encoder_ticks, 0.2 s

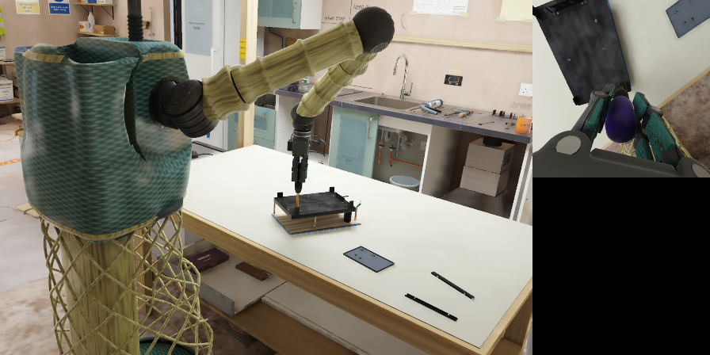R joints 134 47 25 131 95 50 -52, 546 -266 226, 2 1 -100, -89 -46 -2, 32. Torso joints 741. Base. Camera -808 -1197 800, 73 59 -34, 64 -77 4
3575,2586,2338,3541,3126,2616,1461,32,741,0,0,2048

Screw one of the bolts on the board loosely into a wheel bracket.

3569,2586,2336,3539,3125,2614,1460,0,741,0,0,2048
